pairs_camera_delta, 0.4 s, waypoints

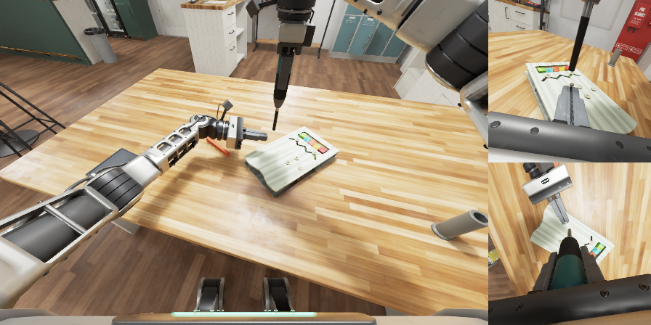R 97 -209 422, 0 64 77, 17 -75 63, 34. L 65 -87 559, 98 13 15, 0 77 -64, 2. Base. Head 0 50. Camera 478, 0 -64 -77

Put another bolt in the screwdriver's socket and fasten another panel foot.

R: position x=-50 y=-12 z=-6 rotation rx=+0.3 ry=-0.5 rz=-0.8 grip=-34 | L: position x=-33 y=-17 z=-1 rotation rx=+0.0 ry=+7.1 rz=-5.9 grip=-2 | base forward=+0 left=+0 turn_left=+0.0 | head pan=+0.1 tilt=-0.1
